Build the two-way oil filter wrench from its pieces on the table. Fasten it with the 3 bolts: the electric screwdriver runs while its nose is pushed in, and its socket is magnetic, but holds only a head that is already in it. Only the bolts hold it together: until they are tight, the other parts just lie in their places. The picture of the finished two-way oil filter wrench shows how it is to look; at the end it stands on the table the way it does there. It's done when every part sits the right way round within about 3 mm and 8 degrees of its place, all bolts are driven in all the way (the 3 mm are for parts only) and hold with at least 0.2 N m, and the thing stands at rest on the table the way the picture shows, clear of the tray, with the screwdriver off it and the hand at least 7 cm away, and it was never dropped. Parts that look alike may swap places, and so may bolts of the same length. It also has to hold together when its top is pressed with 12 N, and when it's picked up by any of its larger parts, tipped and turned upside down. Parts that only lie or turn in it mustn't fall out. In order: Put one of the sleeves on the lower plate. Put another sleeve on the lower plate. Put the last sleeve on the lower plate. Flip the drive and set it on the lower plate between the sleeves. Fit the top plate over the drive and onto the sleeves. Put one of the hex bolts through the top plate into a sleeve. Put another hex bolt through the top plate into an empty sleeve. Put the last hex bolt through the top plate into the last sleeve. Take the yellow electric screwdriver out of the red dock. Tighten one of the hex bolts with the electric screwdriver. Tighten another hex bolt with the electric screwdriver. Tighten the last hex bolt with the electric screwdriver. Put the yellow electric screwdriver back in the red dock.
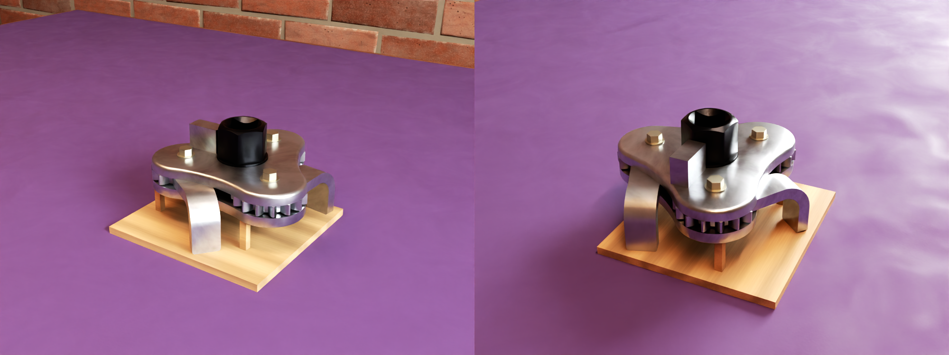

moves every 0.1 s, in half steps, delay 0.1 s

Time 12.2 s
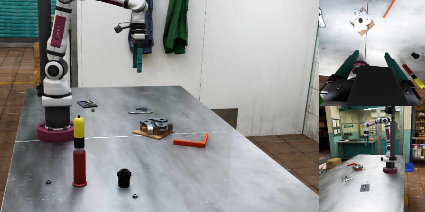C516 R487585661500600500525500403080

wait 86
R493506510500498500500
R483514526500496500492
R472524546500496500500
R463532561500494500486
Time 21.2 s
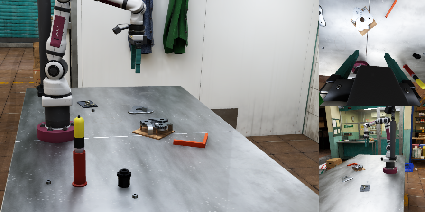C516 R485587664500600500526500404075

R457538573500492500500
R453542580502490501495
R449544583502490501500
R447546584502490501495
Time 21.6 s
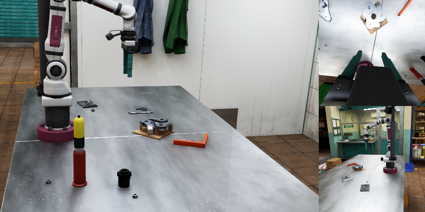C516 R475595680500600499532499405061

R447546584502490501500
R449546582502492501496
R449546582504492501500
R449546582504490501495
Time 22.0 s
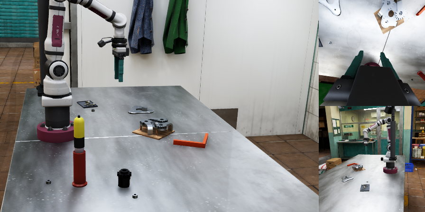C516 R464605697500600499538499408052

R449548583502490501500
R450550585502490501496
R452550585504490501500
R451550581505492503495
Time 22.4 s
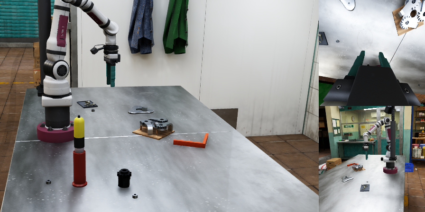C516 R454616715501600498545498411043

R452552578505492503500
R453552576502492501495
R453552574502490501500
R451554577505490503495
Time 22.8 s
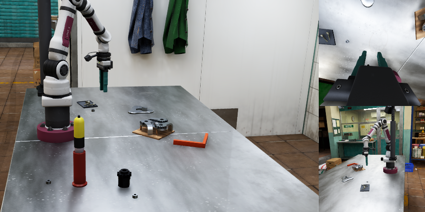C516 R444627731501600498550498414033

R450556577505492503500
R451558577504492501500
R456560571502492501500
R460564564502492501500
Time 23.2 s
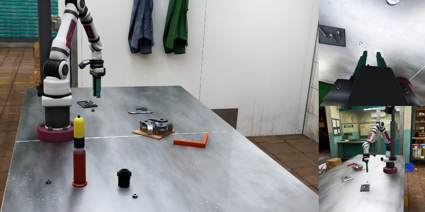C516 R433639747501600499556498417028

R470562548
R481558535504496501500
R491546519
R498532507
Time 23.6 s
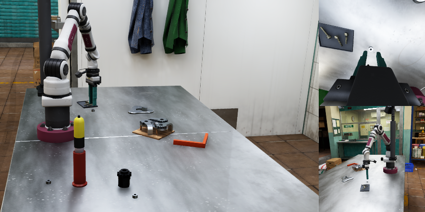C516 R428652756501600499559499419028

R501518502
hold
hold
hold
hold
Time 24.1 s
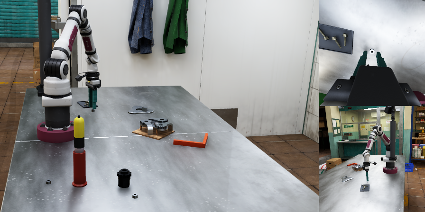C516 R428655756500600500559500419028

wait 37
R500502500
R502506501
R502510501
R501512502
R500510500
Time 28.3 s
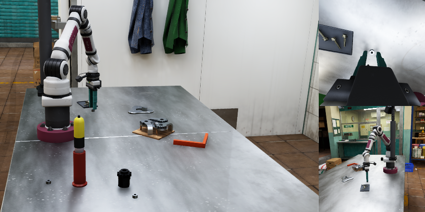C516 R428656757500600500559500419028

R500508500
R502508499
hold
R500504500
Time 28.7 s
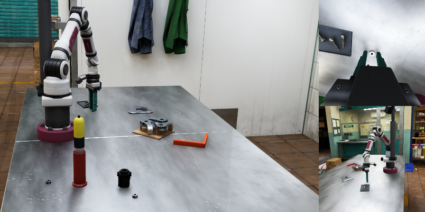C516 R428659757500600500559500419028

R500502500500500500479
hold
hold
hold
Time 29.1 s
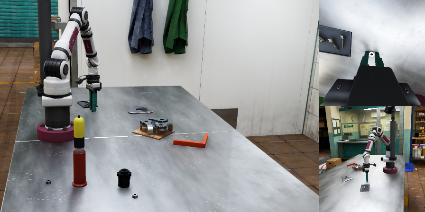C516 R428659757500600500559500419016

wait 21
R500492500
R500476500
R510458491
R528448473498500501500
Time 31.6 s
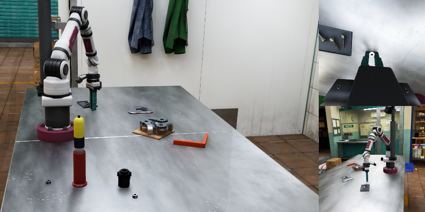C516 R428657757500600500559500419015

R548446457498500499500
R560452443495500497500
R568460432
R571466429494500495500
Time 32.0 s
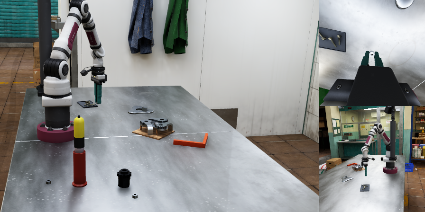C516 R437646748500600500559500419015

R574470426494502495500
R576476426493502496500
R576480426
R576484426494500495500
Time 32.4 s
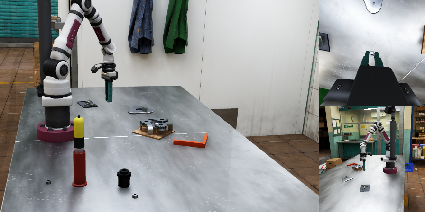C516 R453639733502600498558497419015

R576486426494500495500
R576490426493500496500
R576492426493500496500
R576494426494500495500
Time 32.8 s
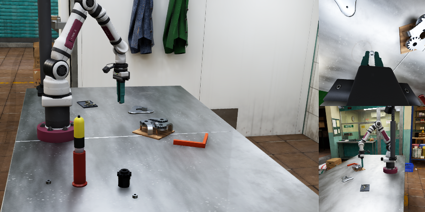C516 R469636718503600496558495419015

R576498424494500495500
R576504424494500495500
R574510426494500493500
R572518431
